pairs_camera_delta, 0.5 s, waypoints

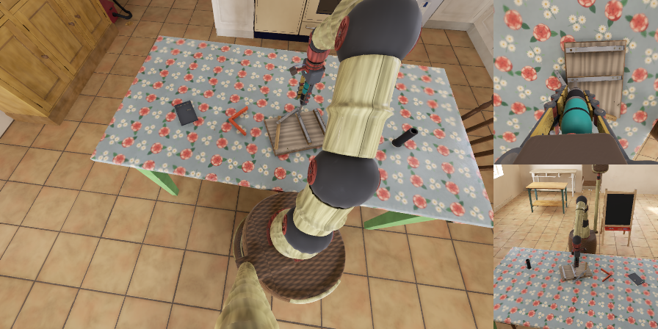R 266 -312 898, 5 41 91, 23 89 -41, 34. Base. Camera 1623, 0 -41 -91

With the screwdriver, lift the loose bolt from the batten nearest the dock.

position x=+1 y=+5 z=+7 rotation rx=-0.2 ry=-1.5 rz=+0.7 grip=-34 | base forward=+0 left=+0 turn_left=+0.0
